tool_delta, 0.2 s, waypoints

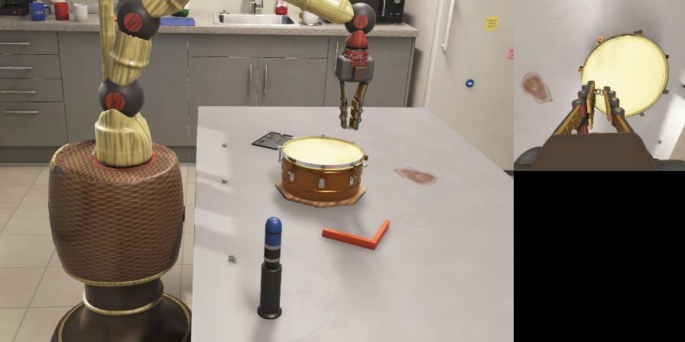R 272 489 1543, 0 100 1, -98 0 -18, 16. Base. Camera 694, 1 39 92, 100 -3 0

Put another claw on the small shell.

R529454530501501531485 B500499500
